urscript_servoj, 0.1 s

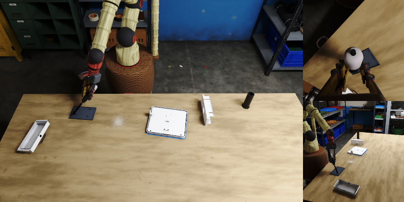R joints 21 -39 72 98 -24 34 -145, 409 -216 853, 17 -32 -93, 63 77 -15, 29. Torso joints 83. Base. Camera 1373 171 1893, -66 0 -75, 0 100 0
servoj([0.3729, -0.6851, 1.2552, 1.7181, -0.4168, 0.6016, -2.5344])
rq_move(199)
set_torso([0.083])
set_base([0.000, 0.000, 0.0000])

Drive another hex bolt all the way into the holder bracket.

servoj([0.3503, -0.7062, 1.2399, 1.7279, -0.4058, 0.6286, -2.4892])
rq_move(255)
